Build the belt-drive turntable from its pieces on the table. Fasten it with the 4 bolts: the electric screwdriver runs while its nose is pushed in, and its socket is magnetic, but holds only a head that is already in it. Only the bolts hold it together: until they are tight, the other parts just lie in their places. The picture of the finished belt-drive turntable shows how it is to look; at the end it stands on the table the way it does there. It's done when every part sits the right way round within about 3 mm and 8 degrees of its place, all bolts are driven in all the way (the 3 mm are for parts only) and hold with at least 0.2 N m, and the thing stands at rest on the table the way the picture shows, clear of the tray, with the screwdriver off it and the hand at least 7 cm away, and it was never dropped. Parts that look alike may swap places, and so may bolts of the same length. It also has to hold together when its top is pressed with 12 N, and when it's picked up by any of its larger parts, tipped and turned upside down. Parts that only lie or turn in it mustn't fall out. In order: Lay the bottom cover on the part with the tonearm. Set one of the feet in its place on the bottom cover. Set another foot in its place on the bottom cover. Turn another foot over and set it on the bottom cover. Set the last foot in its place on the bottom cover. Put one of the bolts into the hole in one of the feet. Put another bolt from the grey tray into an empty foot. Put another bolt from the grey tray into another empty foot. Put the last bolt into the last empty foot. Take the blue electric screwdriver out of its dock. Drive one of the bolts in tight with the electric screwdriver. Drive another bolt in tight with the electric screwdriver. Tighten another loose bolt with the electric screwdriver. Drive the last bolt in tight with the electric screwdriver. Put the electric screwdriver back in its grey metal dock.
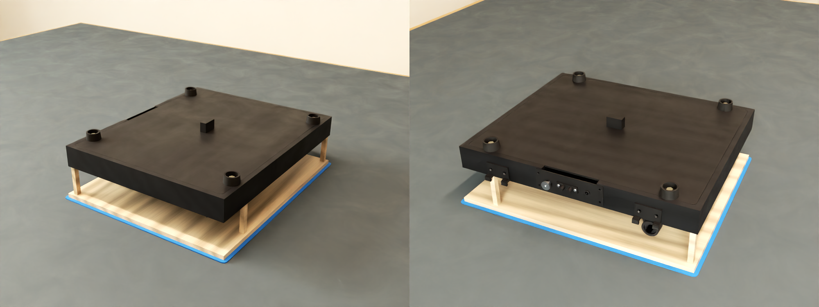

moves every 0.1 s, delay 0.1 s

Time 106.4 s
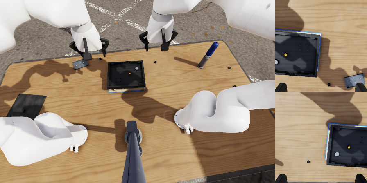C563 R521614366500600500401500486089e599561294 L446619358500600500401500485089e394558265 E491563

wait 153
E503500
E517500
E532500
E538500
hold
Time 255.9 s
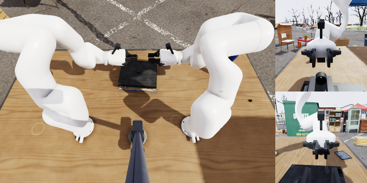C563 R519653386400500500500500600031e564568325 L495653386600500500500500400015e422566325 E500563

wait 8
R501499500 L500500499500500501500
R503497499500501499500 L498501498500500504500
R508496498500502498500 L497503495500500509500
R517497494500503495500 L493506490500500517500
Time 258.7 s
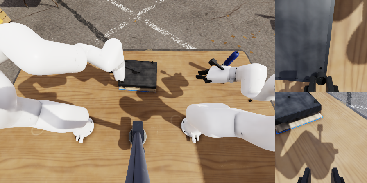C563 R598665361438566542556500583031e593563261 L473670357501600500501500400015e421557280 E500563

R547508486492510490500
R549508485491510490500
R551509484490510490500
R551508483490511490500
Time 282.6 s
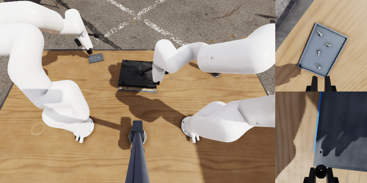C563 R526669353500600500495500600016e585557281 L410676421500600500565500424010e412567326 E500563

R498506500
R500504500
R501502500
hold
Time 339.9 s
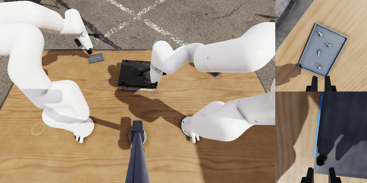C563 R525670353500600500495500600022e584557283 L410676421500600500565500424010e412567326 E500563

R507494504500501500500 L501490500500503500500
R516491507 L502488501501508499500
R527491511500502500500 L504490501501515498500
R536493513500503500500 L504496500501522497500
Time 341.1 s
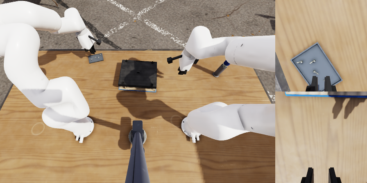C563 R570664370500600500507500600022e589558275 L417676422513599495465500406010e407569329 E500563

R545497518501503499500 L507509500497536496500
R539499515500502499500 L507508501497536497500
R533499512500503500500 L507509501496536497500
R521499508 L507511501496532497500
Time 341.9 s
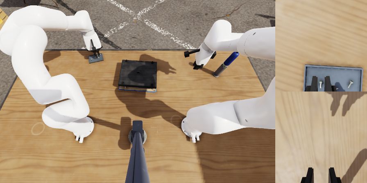C563 R593663378500600500513500599022e588557282 L422685422509597476405500468010e403580341 E500563

L500507500
hold
L501501499499500500500
hold
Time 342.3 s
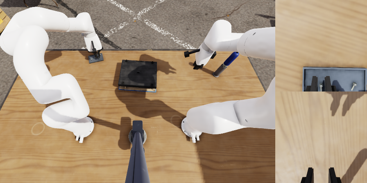C563 R593663378500600500513500599022e588557282 L422688422508597475405500470010e403582343 E500563

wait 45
L500501500
L500504500500499500500
L500507500
L500508500500499500500
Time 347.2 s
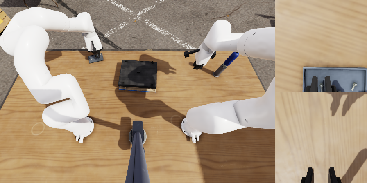C563 R593663378500600500512500599022e588557282 L422688423508596475405500470010e403582343 E500563

L500507500
L500506499
L500505499
L500504500
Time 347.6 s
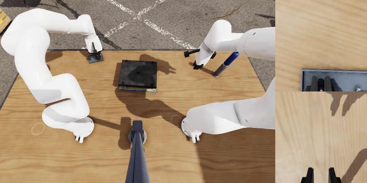C563 R593663378500600500512500599022e588557282 L422692422508596475405500469010e402583344 E500563

L500503500
L500502500
L500501501
hold
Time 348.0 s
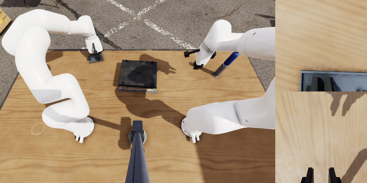C563 R593663378500600500512500599022e588557282 L422693422508596475405500469010e402584344 E500563

hold
L500501500500500500490
hold
hold
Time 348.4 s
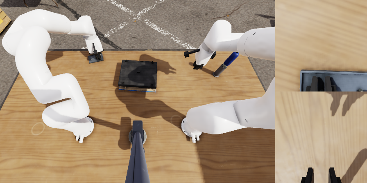C563 R593663378500600500512500599022e588557282 L422693423508596475405500469010e402584344 E500563

hold
hold
hold
hold
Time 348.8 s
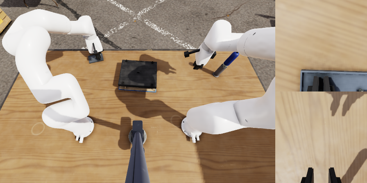C563 R593663378500600500512500599022e588557282 L422693423508597475405500469006e402584345 E500563

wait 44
R500497500 L500497499
R500492500 L502493498500499500500
R503487499500503500500 L509485497501494500500
R507484496500507500488 L517480495500489500500
R513487493500512500500 L527478491500483500500
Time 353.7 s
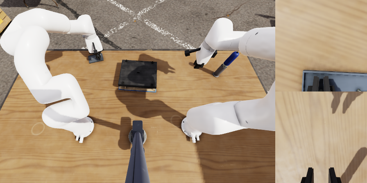C563 R593660378500600500514500599022e588557280 L423690422509597476406500465006e403582343 E500563

R519492489500518500500 L536479487500478500500
R525500483499525500500 L543478485500474500500
R530505480500530500500 L546477483500470499500
R530509479500531500500 L547479483500470499500
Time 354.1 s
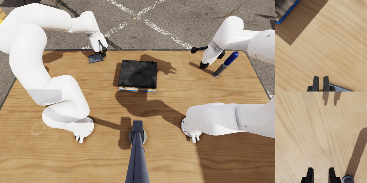C563 R601657373500600500540500592020e588558274 L438681417516597480422500438006e408574336 E500563

R532510478500533499500 L550481484500469500500
R530508480500532499500 L551485484500469500500
R530508480500530500500 L549488484500468500500
R527507483500527500500 L548492484500468500500
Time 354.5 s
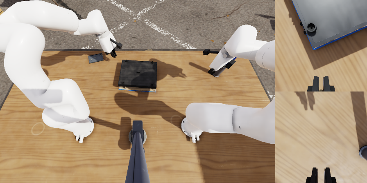C563 R615660364500600500578500562010e586559269 L459672410524597489458500409006e415566326 E500563

R525506484500525500500 L550495483500468500500
R518505488499518499500 L551498483501467500500
R512503492499512499500 L553499482501466500500
R506502497500506500500 L552500483501467500500
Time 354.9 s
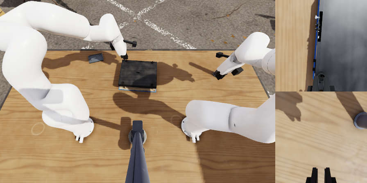C563 R625663357500600500595500531010e583559269 L481670403526597501506499400006e422563319 E500563

L548500486501468500500
L549500485500468500500
L552500482501467500500
L551499482501466500500
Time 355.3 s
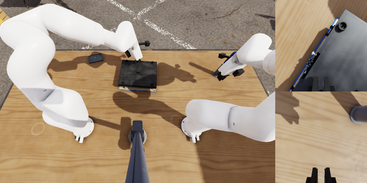C563 R627664357500600500597500526010e583559270 L503670396522597512553499415006e429563317 E500563

L552500482501465500500
L551500484501466500500
R500500499 L552504483500466500500
L549508484500467501500
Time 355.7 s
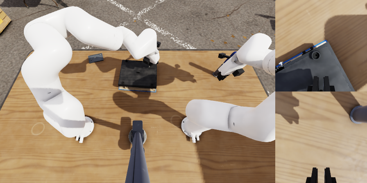C563 R627664357500600500597500526010e583559269 L525670388513597522587499451006e441567317 E500563

L546513484500469501500
L543521485501471501500
L539528487501474501500
L534532488501477500500
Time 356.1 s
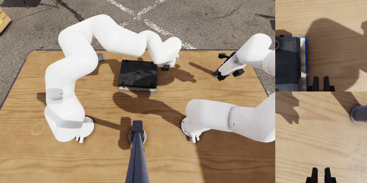C563 R627663356500600500597500526010e583559269 L545675381501597525600500495006e458577318 E500563

L527528490501483500500
L519524493500488500500
L511522495500492500500
L505515498500496499500
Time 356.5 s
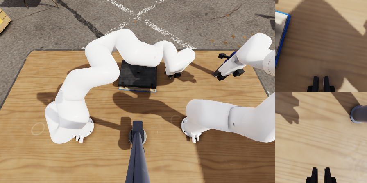C563 R627664356500600500597500526010e583559269 L557688377493597525597501523006e471590319 E500563

L502509499
L500504501
L499502500500500500500
hold
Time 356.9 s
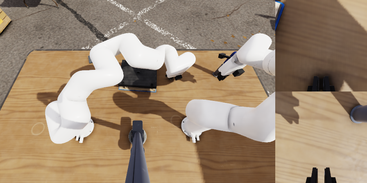C563 R627664356500600500597500526010e583559269 L558692376493597525597500526006e473593319 E500563

hold
hold
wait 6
L500501500
L500502500
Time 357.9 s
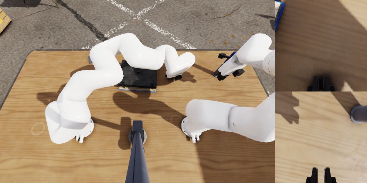C563 R627664356500600500597500526010e583559269 L558692376493597525597500526006e473593319 E500563

L500503500
L500502500
L500502500
hold
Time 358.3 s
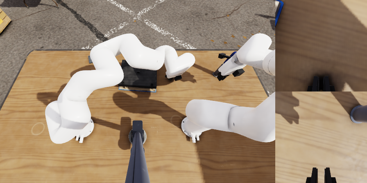C563 R627664356500600500597500526010e583559269 L558693376493597525597500526006e473594319 E500563

L499502500
hold
L500501500
L500502500
L500500500
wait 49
L500500500500500500514
L500500500500500500504
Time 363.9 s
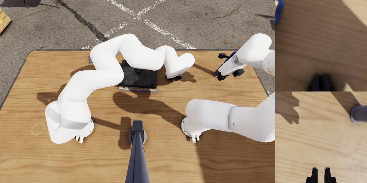C563 R627664356500600500597500526010e583559269 L558694376493597525597500526006e473594319 E500563

hold
hold
hold
L500498501
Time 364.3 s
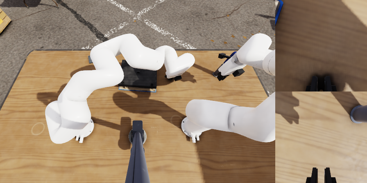C563 R627664356500600500597500526010e583559269 L558694376493597525597500526011e473594319 E500563

L500495501
L499488501
L497481501500501500500
L490474504500503500500
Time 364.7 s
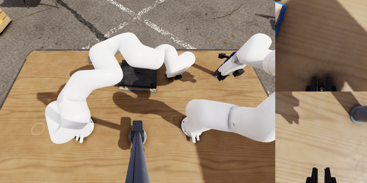C563 R627664356500600500597500526010e583559269 L558690377493597525597500526011e473593319 E500563

L482469508499504500500
R500496500 L472470512498506500500
R500491500 L464473514498509500500
R496487502 L459478516497511500500
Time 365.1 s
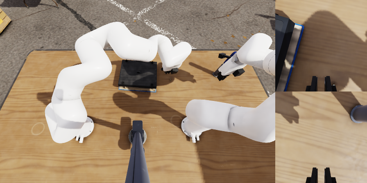C563 R627662356500600500597500526010e583559269 L548678381496597524598500518011e465583318 E500563

R490487503 L455483516497512500500
R481492506 L452489517497512500500
R471501509500499500500 L451493516497512500500
R462510511 L452496517497512500500
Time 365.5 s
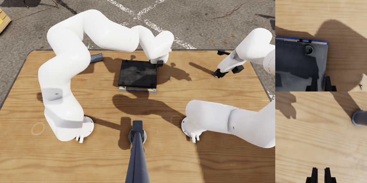C563 R621658358500600501597500526010e582560266 L529671387500598521600500500011e451572318 E500563

R460515513 L454498517497512500500
R457518513500499500500 L451500518497512501500
R455520512 L449500519497513501500
R454519513500499500500 L450500519497513500500
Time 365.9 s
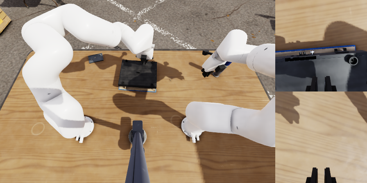C563 R603665364500600500596500527010e583559268 L508670395503599517598501482011e440566317 E500563

R453520514 L452499518497512500500
R453520515 L454499518497512501500
R456521514501499501500 L456500517497512501500
R456520515501498501500 L455501517497512501500
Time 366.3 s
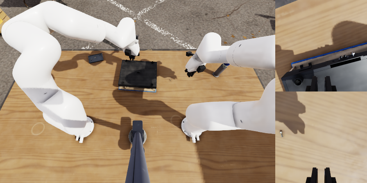C563 R583674370500600500596500528010e583557279 L487670403505599512593500464011e432564316 E500563

R457519514 L452501519498512502500
R460517513501499500500 L453501518498512502500
R462519511 L451503518498513501500
R474519508 L451506518498512501500
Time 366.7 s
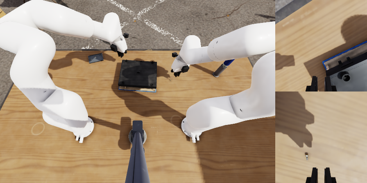C563 R564682375500600500595500530010e581557293 L467671410505600508585500447011e427563318 E500563

R483519506 L453509518497512502500
R492514503 L452512518497513502500
R496509501 L449514517498513502500
L449516517498512502500
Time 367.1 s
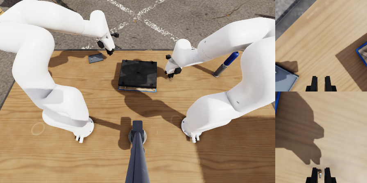C563 R558689378500600500595500530010e578558303 L446675418504600503573500432011e423565323 E500563

R501502499 L451516518499513502500
L453516517499512502500
L458516515499510502500
L469516511499507501500
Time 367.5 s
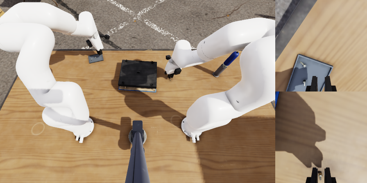C563 R558690377500600500595500530010e578558304 L425682425501600501559500420011e417570331 E500563

L480517508500505501500
L491514504
L497509502
L499503501
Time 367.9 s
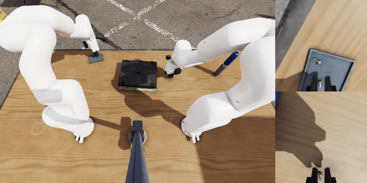C563 R558690377500600500595500530010e578558304 L417688428500600500554500416011e414574336 E500563

hold
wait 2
L500500500
hold
hold
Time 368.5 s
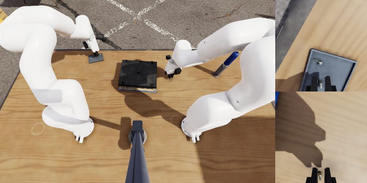C563 R558690377500600500595500530010e578558304 L417689428500600500554500416011e414574337 E500563

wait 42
R500502500
R500505500500502500500
R500507500
R500507500
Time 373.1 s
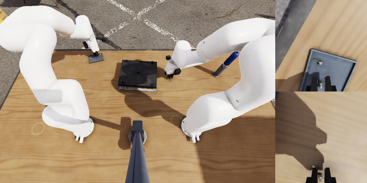C563 R558691377500600501596500528010e578558305 L417689428500600500554500416011e414574337 E500563

R500507500
R500506500
R500504500
R500503500
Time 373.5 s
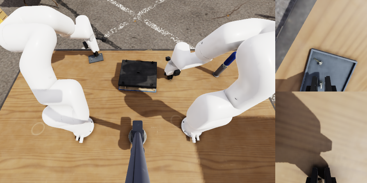C563 R558694377500600500596500528010e577559308 L417689428500600500554500416011e414574337 E500563

R499502500
R499502500
hold
hold
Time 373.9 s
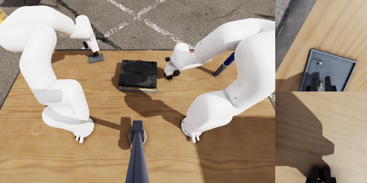C563 R558695377500600500596500529010e577559309 L417689428500600500554500416011e414574337 E500563

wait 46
R500500500500500500490
hold
hold
hold
hold
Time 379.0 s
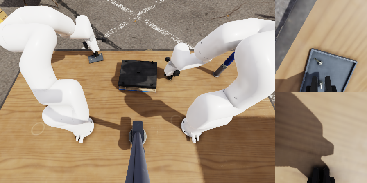C563 R558695377500600500596500529007e577559309 L417689428500600500554500416011e414574337 E500563

hold
hold
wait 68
R500497500
R500493501
